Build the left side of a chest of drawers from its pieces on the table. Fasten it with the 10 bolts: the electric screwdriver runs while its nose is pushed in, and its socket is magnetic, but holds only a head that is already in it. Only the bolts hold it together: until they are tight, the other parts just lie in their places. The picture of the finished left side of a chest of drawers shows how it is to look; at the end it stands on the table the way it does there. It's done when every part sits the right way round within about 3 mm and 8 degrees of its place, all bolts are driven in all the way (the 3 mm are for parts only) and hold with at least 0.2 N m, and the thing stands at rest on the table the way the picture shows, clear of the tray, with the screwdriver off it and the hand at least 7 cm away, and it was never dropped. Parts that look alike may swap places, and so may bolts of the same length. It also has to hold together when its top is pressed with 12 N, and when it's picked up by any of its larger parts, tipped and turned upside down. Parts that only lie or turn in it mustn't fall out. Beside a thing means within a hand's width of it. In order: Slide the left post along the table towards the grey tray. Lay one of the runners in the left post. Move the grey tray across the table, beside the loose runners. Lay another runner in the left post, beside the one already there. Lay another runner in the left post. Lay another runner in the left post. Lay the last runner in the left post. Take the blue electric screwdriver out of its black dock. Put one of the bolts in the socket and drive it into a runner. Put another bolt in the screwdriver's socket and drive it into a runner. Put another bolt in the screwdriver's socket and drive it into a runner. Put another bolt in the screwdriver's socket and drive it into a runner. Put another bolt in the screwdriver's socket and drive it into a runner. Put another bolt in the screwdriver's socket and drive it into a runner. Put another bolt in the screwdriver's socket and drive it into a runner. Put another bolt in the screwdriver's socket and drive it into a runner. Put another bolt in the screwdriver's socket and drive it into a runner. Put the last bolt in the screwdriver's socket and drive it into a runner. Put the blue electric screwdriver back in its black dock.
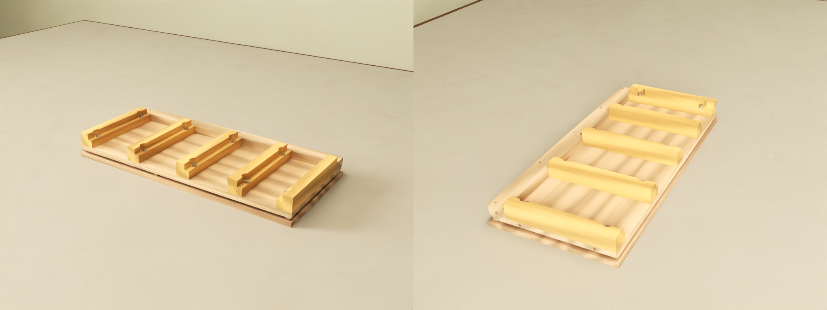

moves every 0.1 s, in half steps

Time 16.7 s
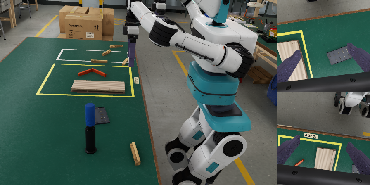C527 R533596625499600499506499400128e584555676 L498615553500600500507500400128e525559484

hold
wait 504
R500496500 L500496500
R500486500 L500484500e500484500
R500470500 L500470500e500468500
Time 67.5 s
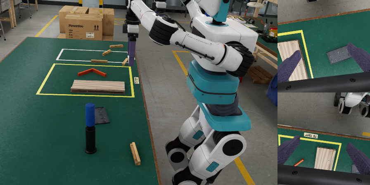C527 R533594625499600499506499400128e584553676 L498612553500600500507500400128e525557484

R500460500e500458500 L500460500e500458500
R500460500 L500460500e500460500
R500468500 L500468500
L500486500
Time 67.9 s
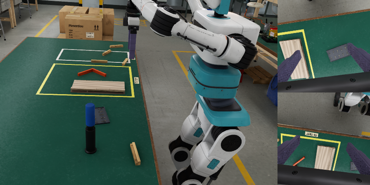C527 R533586625499600499506499400128e584545676 L498605553500600501507501400128e526549484

R500496500
hold
hold
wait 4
B502500500
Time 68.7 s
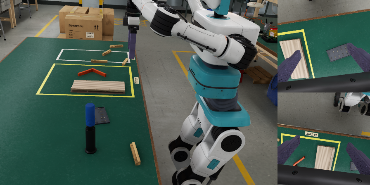C527 R533586625499600499506499400128e584545675 L498604553500600500507500400128e526549484

B512500501
R498500498 L498500498 B527500502
R492502498 L494502496 B541500504
R490502498500498498500 L494504496500498498500 B549500505
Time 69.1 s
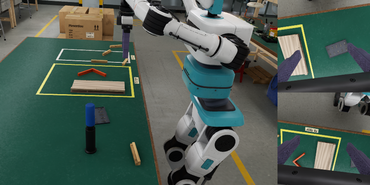C527 R522586623499600499507499400128e573545674 L488604552500600500508500400128e516549483

R494500498 L498502496 B549500504
B542500503
R504500500 B529500503
L504498504 B512500501
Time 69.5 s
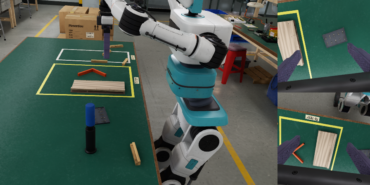C527 R502586621500600499509499400128e552544672 L468605548501600501510500400128e498549480

R508498502500502502500 L506498504500502502500
R510498504 L506496506
hold
hold
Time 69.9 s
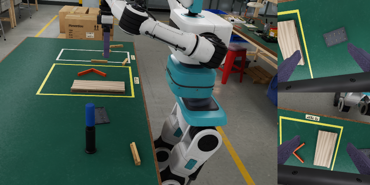C527 R503586622499600499508499400128e553545673 L469604550500600500509500400128e498549481

hold
hold
hold
hold
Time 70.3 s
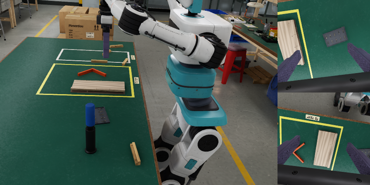C527 R503586621499600499508499400128e553545673 L469604549500600500509500400128e498549481

hold
hold
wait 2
E502502
E507507
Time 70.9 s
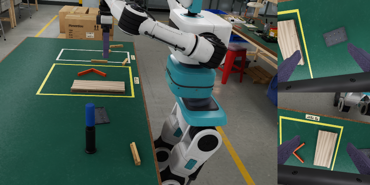C527 R503586621499600499508499400128e553545673 L469604549500600500509500400128e498549481

E510510
hold
hold
hold
hold
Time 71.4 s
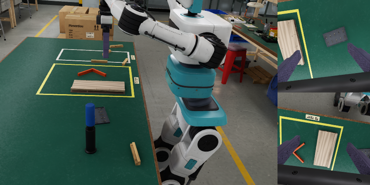C527 R503586621499600499508499400128e553545673 L469604549500600500509500400128e498549481

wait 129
R500500500500502500500
R498502502500506502500
R494504503498512502500
R490508503496518504500e506506502
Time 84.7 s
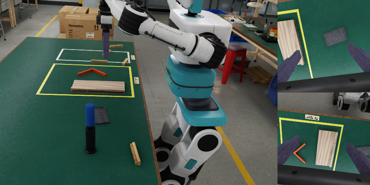C527 R502587622498600498501498400128e553546673 L469604549500600500509500400128e498549481

R486510505496524504500
R483512507494528505500e510512505
R479514508492534505500
R477516508491540507500e511520507
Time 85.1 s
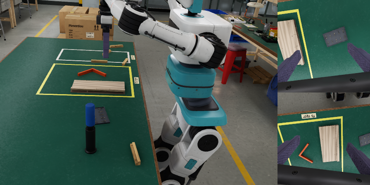C527 R498590624493600494477492403128e555549675 L469604549500600500509500400128e498549481

R473520508489546507500e513520507
R469522508487550507500e511524509
R467524507485552507500e507528509
R465526505485554507500e505532508
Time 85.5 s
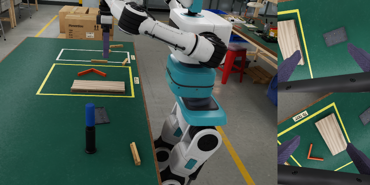C527 R491595626485598488443481420128e557554676 L469604549500600500509501400128e498549481

R462526503484556505500e503532506
R460528499480558504500
R456528496480558504500
R454530492478558504500e496528506
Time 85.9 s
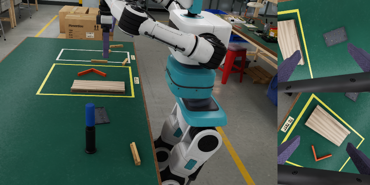C527 R482601626475595482415470456128e557562678 L469604549500600500509501400128e498549481

R455530486476558502500e490532505
R451528480476556502500e484530503
R452530478476554500500e482530501
R452526472474552500500
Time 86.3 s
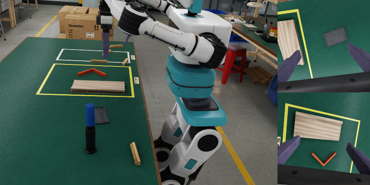C527 R471608621466591476406465501128e554569678 L469604549500600500509500400128e498549481

R454524468474550500500
R455522466474548500500e476518498
R457518462474544498500e474514496
R459516461474542498500e472508496
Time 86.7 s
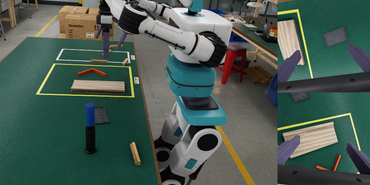C527 R462612614458586472413471541128e547574678 L469604549500600500509500400128e497548481

R461514461476538498500e472502494 Le502506500
R465512461478536498500
R461500457474540498500e468490493
R464500455474538498500
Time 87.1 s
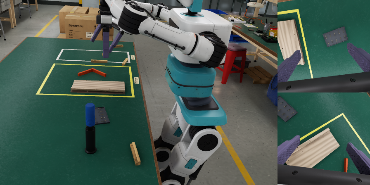C527 R454614605452582470427482566128e541575676 L469604550500600500509500400128e497549481

R473508464480530498500e476490494
R478510472484524499500e480488494 Le502508502
R482504474484520499500
R482498476484520499500e484488495
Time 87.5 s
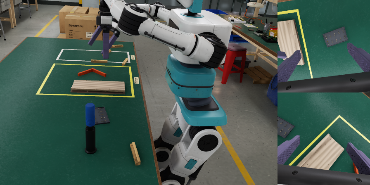C527 R450616599448579468440492580128e536573675 L469604549500600500509500400128e497550481

R486500479488518499500
R491506483492514499500e488488495
R491504487492510499500 Le504508502
R493500491494508500500e494492498
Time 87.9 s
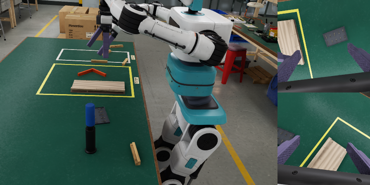C527 R448617595445577468449499586128e533572673 L469605549500600500509500400128e497548480

R496500496496506500500 Le504506502
R498498496e500486500
R500502498498502500500 Le504506502
R498498500e502492500
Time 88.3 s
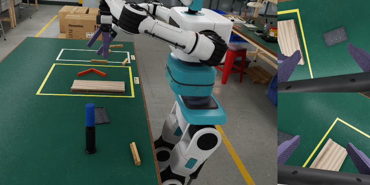C527 R447617595444577468451500587128e532570673 L469605549500600500509500400128e497548480

Le504508502
Re500492500
Le502504502
Re500492500
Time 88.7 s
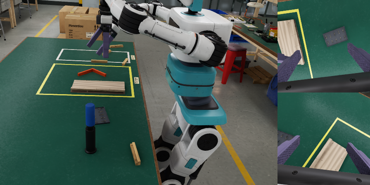C527 R447617595444577468451500587128e532570673 L469605549500600500509500400128e497548481

Le502506502
Re500492500
Le502506502
Re500492500
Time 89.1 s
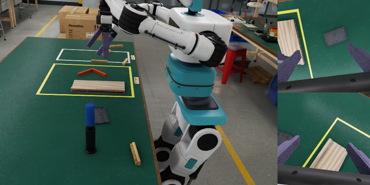C527 R447617595444577468451500587128e532571673 L469605549500600500509500400128e497548481

Le502506502
Re500492500
Le502506502
hold
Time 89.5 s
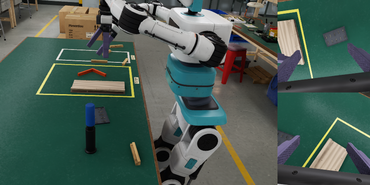C527 R447617595444577468451500587128e532570673 L469605549500600500509500400128e497548481

hold
hold
R500502500502498500500 L502502498500496500500
R500504500506494500492 L502506494500492500500
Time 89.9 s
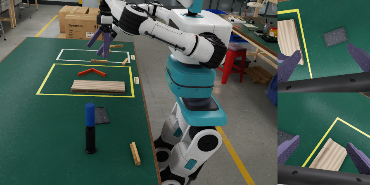C527 R447617595444577469450499586128e532571673 L469604549500600500511500401128e498549481

R502508500510486501500 L507512485500484500500
R504512500516480501486 L512516475500474500500
R506518498520476502500 L515520469500468500500
R506520497522472502479 L515522465500464500500
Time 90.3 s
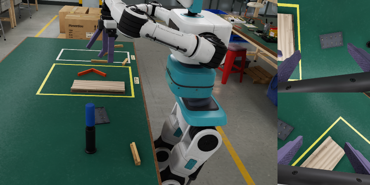C527 R448620595448580470437488576107e530571672 L472608543499600500531501405128e498550474

R506520498522472502500 L515522463500464498500
R506518500522472502493 L515522463500464498500
R506518500522470502500 L515522463500462498500
R506520500522470502493 L515524465500462500500
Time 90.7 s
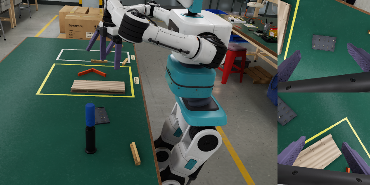C527 R449624595454584473422475557093e528572671 L475613535500600501557501418128e499551465

R508520501520470502500 L515524467500464500500
R508518501520470502493 L517522467500464498500
R506520500520470502500 L517522465500462498500
R506520500520470500493 L517524463500462500500
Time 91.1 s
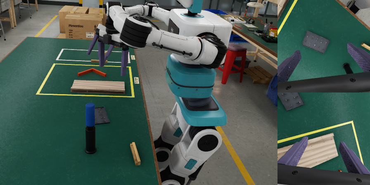C527 R450628595458588476411467533079e525572670 L478619528500600501578501438128e501553456

R506520500520470500500 L515524463500464500500
R506518498518468501493 L515524465500464500500
R506518498518468499500e487494493 L517524465500464498500e515500467
R506520500518468499493 L517524465500464498500
